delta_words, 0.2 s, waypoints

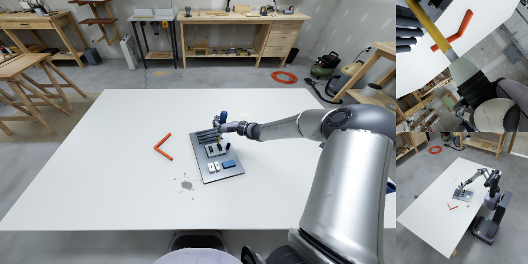R 97 459 470, -38 9 92, -90 19 -39, 0, tips 14 55 98, 17 61 105, 4 32 102, -10 44 100. Base. Head 0 50. Camera 1406, 0 76 65, 100 0 0

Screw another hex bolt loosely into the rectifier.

R down 1 near 1 tipaway 0t502513492i500493498m501495497r500501501 B500500500
